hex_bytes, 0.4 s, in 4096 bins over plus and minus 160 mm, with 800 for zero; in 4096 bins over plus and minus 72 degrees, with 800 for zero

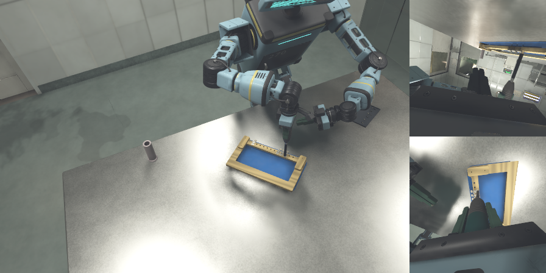R 215 1017 877, 1 100 -1, -40 -1 -92, 36. L 294 1099 1003, -97 23 2, -2 1 -100, 2. Base. Camera 1197, -9 75 66, 99 12 0

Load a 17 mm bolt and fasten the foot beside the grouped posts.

800800800800800800FFE7F7802845800800800FF0800800800
